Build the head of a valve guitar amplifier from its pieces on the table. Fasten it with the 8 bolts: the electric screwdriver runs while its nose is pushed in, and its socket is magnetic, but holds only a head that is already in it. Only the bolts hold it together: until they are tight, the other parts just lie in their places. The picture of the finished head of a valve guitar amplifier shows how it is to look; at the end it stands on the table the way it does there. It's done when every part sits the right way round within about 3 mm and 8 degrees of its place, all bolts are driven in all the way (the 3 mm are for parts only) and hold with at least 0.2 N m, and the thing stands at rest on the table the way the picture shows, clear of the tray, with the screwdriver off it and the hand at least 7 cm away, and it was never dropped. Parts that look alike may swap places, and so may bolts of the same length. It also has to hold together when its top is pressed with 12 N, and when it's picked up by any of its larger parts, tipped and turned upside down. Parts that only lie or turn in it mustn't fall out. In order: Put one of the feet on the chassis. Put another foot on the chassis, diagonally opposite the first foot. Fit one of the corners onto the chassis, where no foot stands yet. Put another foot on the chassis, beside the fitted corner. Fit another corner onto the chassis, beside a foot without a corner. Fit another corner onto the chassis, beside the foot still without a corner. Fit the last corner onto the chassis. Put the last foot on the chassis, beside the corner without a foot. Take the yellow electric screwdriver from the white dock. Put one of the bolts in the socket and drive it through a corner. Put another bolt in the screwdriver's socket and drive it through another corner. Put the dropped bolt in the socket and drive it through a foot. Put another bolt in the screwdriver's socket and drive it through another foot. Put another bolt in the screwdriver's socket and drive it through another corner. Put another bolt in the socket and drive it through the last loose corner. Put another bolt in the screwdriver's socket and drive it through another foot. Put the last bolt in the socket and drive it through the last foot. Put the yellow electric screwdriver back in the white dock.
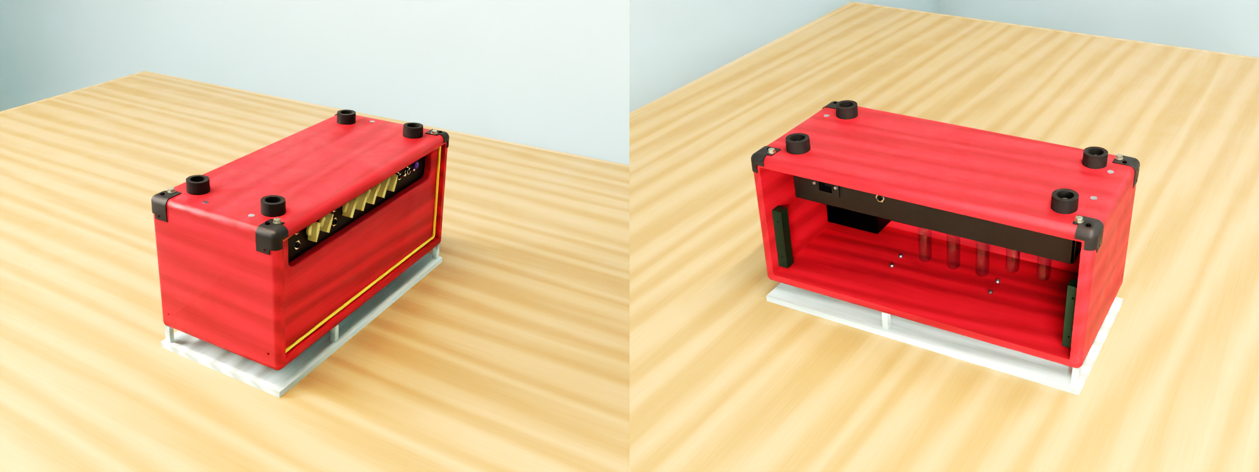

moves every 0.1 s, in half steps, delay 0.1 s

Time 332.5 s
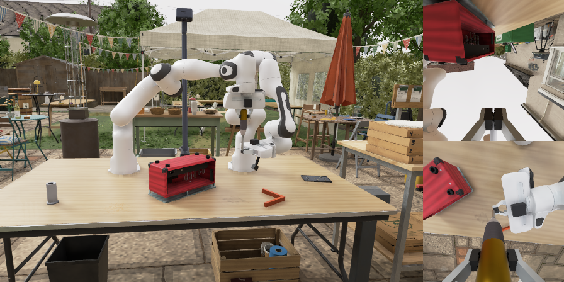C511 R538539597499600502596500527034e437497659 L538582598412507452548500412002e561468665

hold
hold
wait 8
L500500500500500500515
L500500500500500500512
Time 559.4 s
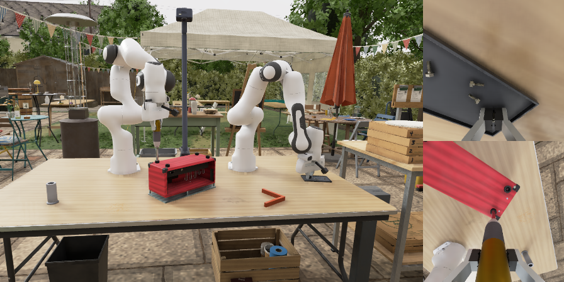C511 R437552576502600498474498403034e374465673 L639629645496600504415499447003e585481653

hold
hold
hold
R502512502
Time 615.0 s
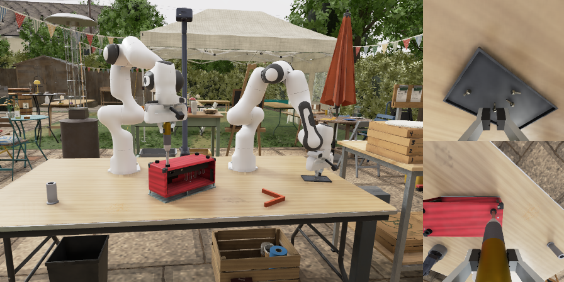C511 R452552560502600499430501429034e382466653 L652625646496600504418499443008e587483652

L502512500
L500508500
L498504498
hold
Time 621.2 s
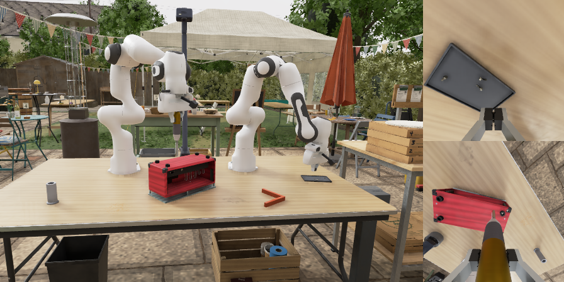C511 R463541566502600499453500412034e383465654 L641614636488599499424490435002e577475658

R552486523500438500500 L418474434490462537500
R552488523500438500500 L416476432492460541500
R556484523500438500500 L416474436494462546500
R554484521500438502500 L413472439496462546500
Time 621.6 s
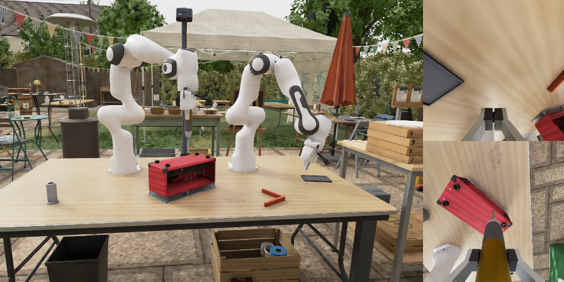C511 R475538571501600500499500400034e386466651 L623609623463592486451468419002e573471663

R554486521500438502500 L411470447498464546500
R554488523500438500500 L406470455499466548500
R552486521500438500500 L407470461501466550500
R552484523500436500500 L407468465503468553500
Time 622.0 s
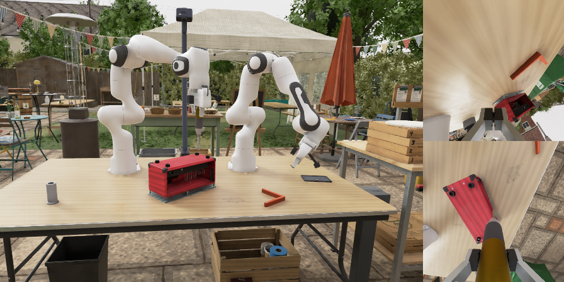C511 R486535576501600500546500411034e390468647 L604603612441576472488457410002e570470665

R552490525500436500500 L408464473505472553500
R552490525500438500500 L410460479507474553500
R552490527502438500500 L407458485509478555500
R554490525502438500500 L403458487511480555500
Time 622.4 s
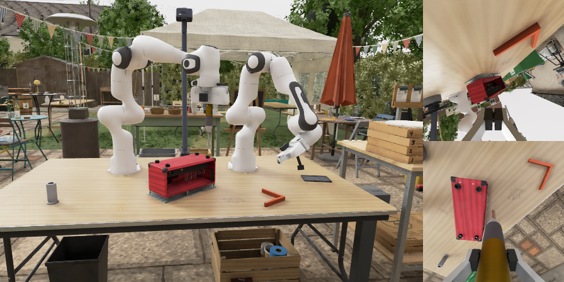C511 R498533581500600500582500443034e394470643 L584595607424551461522464409002e569469666

R552488523502438500500 L401460487511482555500
R550486523500438500500 L399462486511486555500
R550484523500438500500 L398466490511490551500
R552486521502438500500 L402468491510492543500
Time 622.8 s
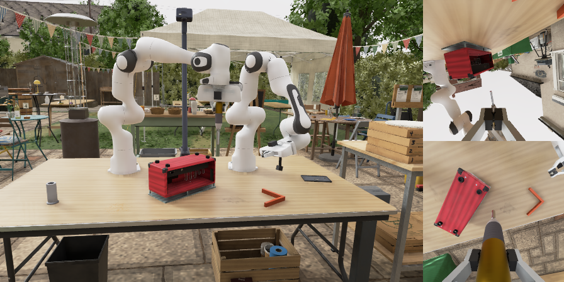C511 R509531586499600501599501488034e400473638 L562587604414523454544486411002e567469667

R554488523502436500500 L415472488505496531500
R554490525502436500500 L425478483502498518500
R554490527502438498500 L439486482501498510500
R556492527502440498500 L451494483501500506500
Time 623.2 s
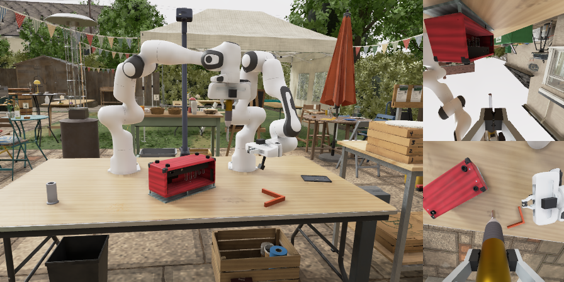C511 R520528591498600502593501536034e408479632 L544582601412508452548498412002e564468666

R565494530502446500500 L469500487
R569502531502454500500 L483500492500500500500
R556518523500472500500 L492500495
R537526512500488500500 L494500497
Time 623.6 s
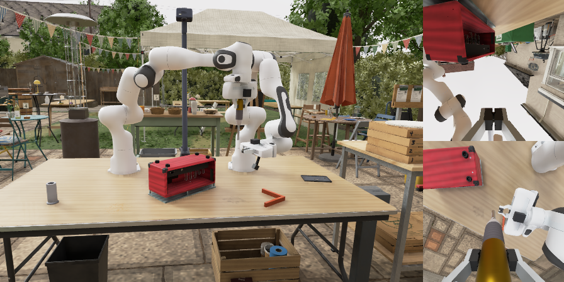C511 R534528597498600503573500568034e420489629 L538581599412506452548500412002e561468666

R518524504500496500500
R506516501
R502506500
R500504500
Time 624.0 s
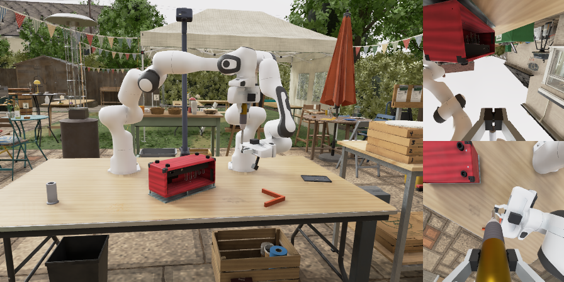C511 R537533598497600502571500570034e425493629 L538581599412507452548499412002e561468666

R500500500
hold
hold
R500498500500498500500
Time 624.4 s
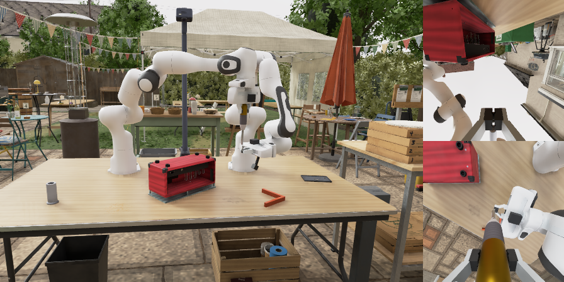C511 R538533598498600502571500570034e424493628 L538581599412507452548499412002e561468666

hold
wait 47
R500500500
R500506500
R502512500
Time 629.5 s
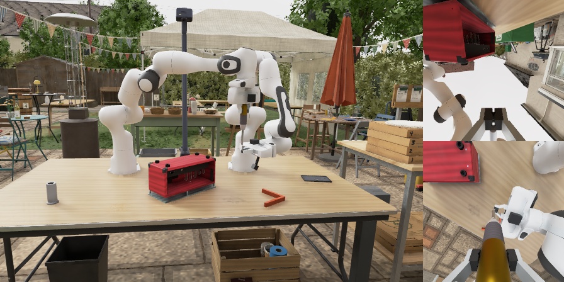C511 R538534598498600502570500571034e424494628 L538581599412507452548499412002e561468666

R502516500
R500516500
R498512500
R500508500
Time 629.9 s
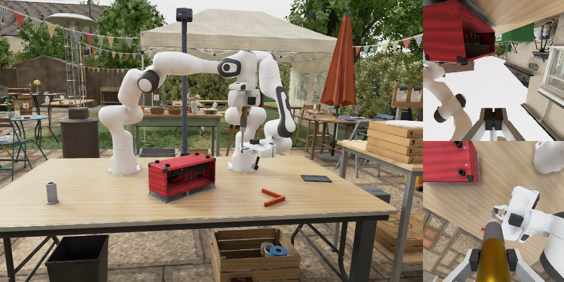C511 R538537598497600502571500571034e424493628 L538581599412507452548499412002e561468666

R502506500
R502506500
R502506500
R502508500
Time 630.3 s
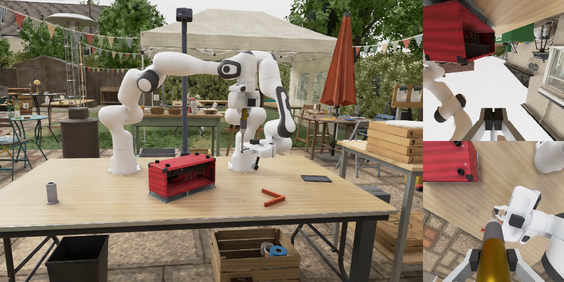C511 R538539598498600502571500571034e424493628 L538582599412507452548500412002e561468666

R500510500
R498512498
R498510498
R498510498
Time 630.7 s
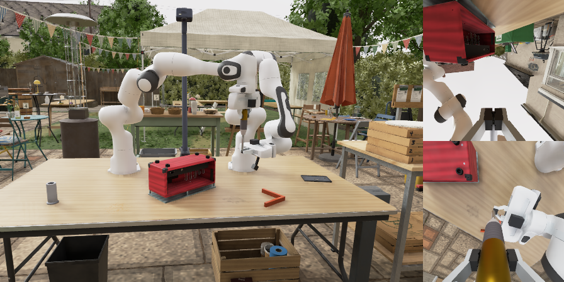C511 R538540598498600502570500571034e424493628 L538582599412507452548500412003e561468666

hold
hold
hold
R500508500
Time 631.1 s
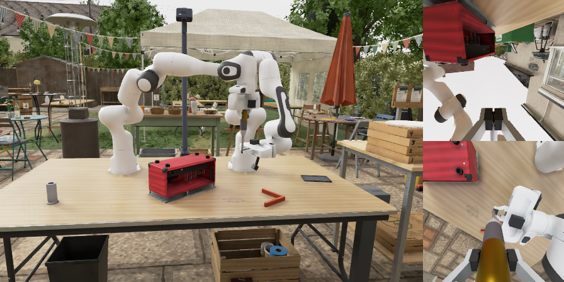C511 R538540598498600502570500571034e424493627 L538582599412507452548500412002e561468666

hold
R500508500
hold
R498508500
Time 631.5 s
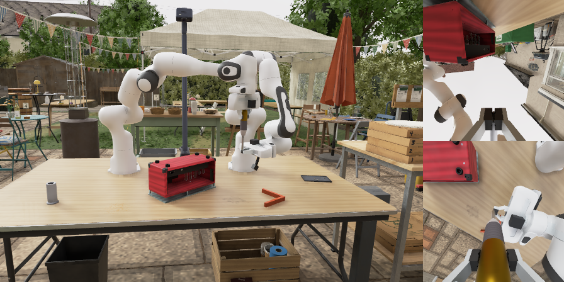C511 R538540598498600502570500571034e424493627 L538582599412507452548500412003e561468666

hold
R498506496
R500504498
R500498500
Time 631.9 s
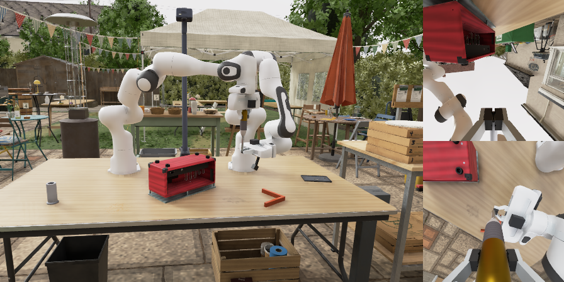C511 R538540598498600502570500571033e424493627 L538582599412507452548500412003e561468665

hold
R498502500
hold
hold
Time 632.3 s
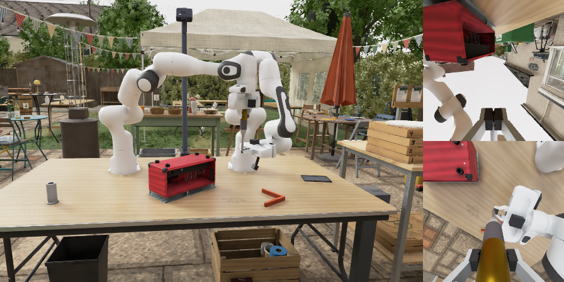C511 R538540598498600502571500571034e424493628 L538582599412507452548500412002e561468666

hold
hold
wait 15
L500498500500500500512
hold
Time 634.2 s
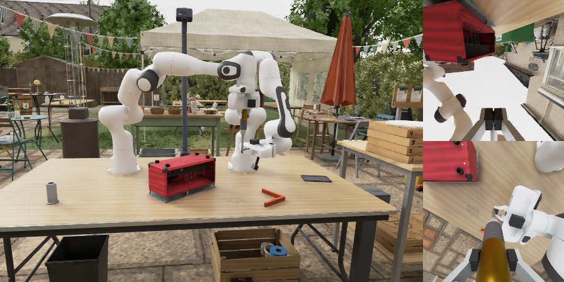C511 R538540598498600502571500571034e424493628 L538582599412507452548500412002e561468666

hold
hold
R500490500 L504500502
R500480500 L515500507
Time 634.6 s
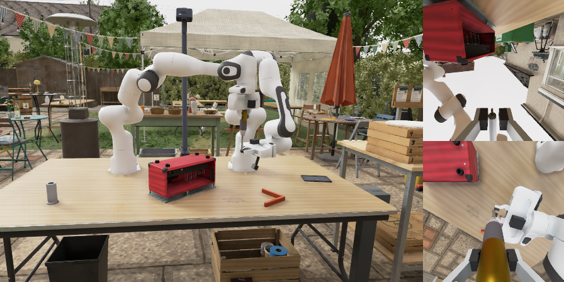C511 R538540598497600502571500571034e424493627 L538581599412507452548499412014e561468666

R493468505 L531502513500500500497
R475460514 L549502517500500498500
R454460522 L565508518501500494500
R429472531 L581520518501502486500
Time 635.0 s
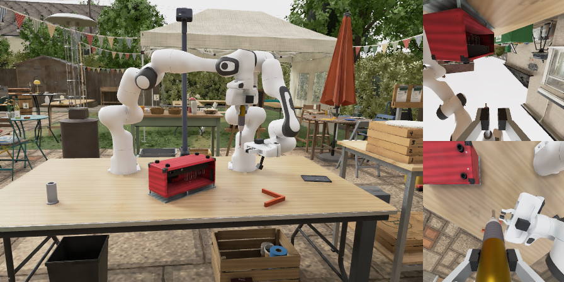C511 R534534600498600502571500571034e422491629 L546582602413508452548499412011e563468667

R410490538 L589530517504502478500
R402500539 L591532513505504468500
R402508539 L591534511506506460500
R404514541 L597536511506506454500
